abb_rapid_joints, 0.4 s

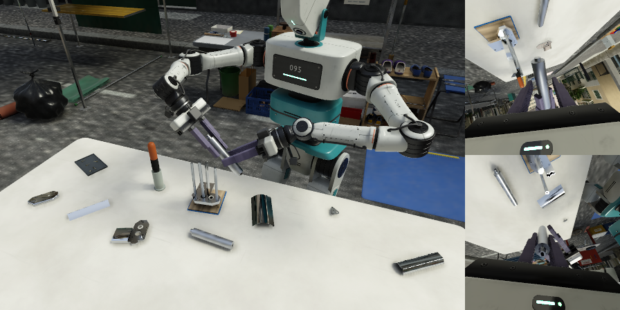R joints 92 26 -85 62 -51 81 131, 538 -28 307, -20 65 -73, -96 0 26, 29. L joints 78 48 -89 120 -144 31 32, 530 -1 281, 59 -69 -42, 81 53 25, 52. Torso joints 392. Base. Camera 1147 567 887, -61 -54 -58, -65 76 -2
T_ROB_R: MoveAbsJ [91.9,25.6,-85.3,62.1,-50.7,81.2,130.9], vmax, fine, tool0;
T_ROB_R: g_MoveTo 29.1;
T_ROB_L: MoveAbsJ [77.9,47.8,-89.3,119.6,-144.0,30.6,32.4], vmax, fine, tool0;
T_ROB_L: g_MoveTo 51.7;
Set_torso [392.2];
Set_base [0.0,0.0,0.0];

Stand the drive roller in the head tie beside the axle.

T_ROB_R: MoveAbsJ [91.9,25.7,-85.2,62.2,-50.6,81.1,130.9], vmax, fine, tool0;
T_ROB_R: g_MoveTo 0.0;
T_ROB_L: MoveAbsJ [78.6,50.1,-89.2,122.1,-142.9,31.0,32.0], vmax, fine, tool0;
T_ROB_L: g_MoveTo 53.8;
